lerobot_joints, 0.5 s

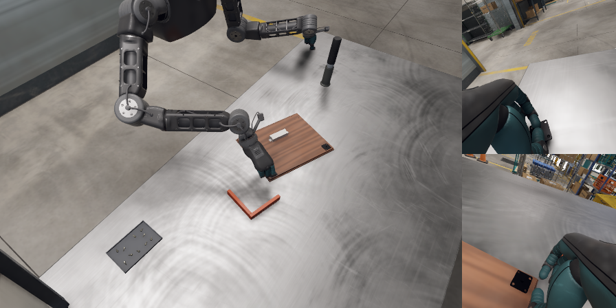R joints 28 45 -42 97 23 -63 69, 596 -279 33, 8 19 -98, 91 -41 0, 7, tips 18 31 107, 18 63 108, 6 44 74, -10 40 66. L joints -5 13 25 105 -24 -98 95, 359 586 7, 18 10 -98, 50 -87 0, 0, tips 18 -39 105, 19 -56 107, 6 -44 67, -10 -41 59. Torso joints 330. Base. Camera 903 -928 962, -37 53 -76, 81 58 0
{"right_j1.pos": 27.9, "right_j2.pos": 45.1, "right_j3.pos": -42.3, "right_j4.pos": 97.1, "right_j5.pos": 22.8, "right_j6.pos": -62.8, "right_j7.pos": 68.8, "right_grip.pos": 8, "right_thumb_x.pos": 17.6, "right_thumb_y.pos": 31.0, "right_thumb_z.pos": 106.7, "right_index_x.pos": 17.7, "right_index_y.pos": 62.7, "right_index_z.pos": 107.9, "right_middle_x.pos": 6.2, "right_middle_y.pos": 43.8, "right_middle_z.pos": 74.2, "right_ring_x.pos": -10.0, "right_ring_y.pos": 40.1, "right_ring_z.pos": 66.0, "left_j1.pos": -4.6, "left_j2.pos": 13.2, "left_j3.pos": 25.5, "left_j4.pos": 104.5, "left_j5.pos": -24.3, "left_j6.pos": -98.1, "left_j7.pos": 94.7, "left_grip.pos": 0, "left_thumb_x.pos": 18.1, "left_thumb_y.pos": -39.5, "left_thumb_z.pos": 105.4, "left_index_x.pos": 19.2, "left_index_y.pos": -55.6, "left_index_z.pos": 106.8, "left_middle_x.pos": 6.2, "left_middle_y.pos": -43.8, "left_middle_z.pos": 66.8, "left_ring_x.pos": -9.7, "left_ring_y.pos": -41.4, "left_ring_z.pos": 59.1, "t1.pos": 330.3, "forward.pos": 0.0, "left.pos": 0.0, "turn_left.pos": 0.0}

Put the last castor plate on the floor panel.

{"right_j1.pos": 27.9, "right_j2.pos": 45.1, "right_j3.pos": -42.3, "right_j4.pos": 97.1, "right_j5.pos": 22.8, "right_j6.pos": -62.8, "right_j7.pos": 68.8, "right_grip.pos": 7, "right_thumb_x.pos": 17.7, "right_thumb_y.pos": 30.8, "right_thumb_z.pos": 106.8, "right_index_x.pos": 17.5, "right_index_y.pos": 62.7, "right_index_z.pos": 108.1, "right_middle_x.pos": 6.4, "right_middle_y.pos": 43.7, "right_middle_z.pos": 73.7, "right_ring_x.pos": -10.0, "right_ring_y.pos": 40.1, "right_ring_z.pos": 65.8, "left_j1.pos": -4.3, "left_j2.pos": 13.4, "left_j3.pos": 25.7, "left_j4.pos": 105.9, "left_j5.pos": -24.3, "left_j6.pos": -99.6, "left_j7.pos": 93.7, "left_grip.pos": 0, "left_thumb_x.pos": 18.6, "left_thumb_y.pos": -45.6, "left_thumb_z.pos": 102.7, "left_index_x.pos": 19.7, "left_index_y.pos": -49.4, "left_index_z.pos": 104.2, "left_middle_x.pos": 6.2, "left_middle_y.pos": -44.0, "left_middle_z.pos": 63.6, "left_ring_x.pos": -10.8, "left_ring_y.pos": -43.3, "left_ring_z.pos": 56.1, "t1.pos": 330.3, "forward.pos": 0.0, "left.pos": 0.1, "turn_left.pos": 0.0}
